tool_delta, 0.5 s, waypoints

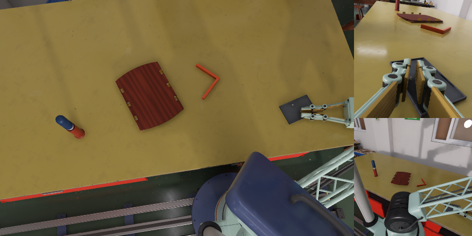R 576 1201 398, -96 27 10, 10 0 100, 11. Base. Camera 1235, -1 95 30, 100 1 0

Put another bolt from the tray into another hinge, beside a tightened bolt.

R492500502502500499500
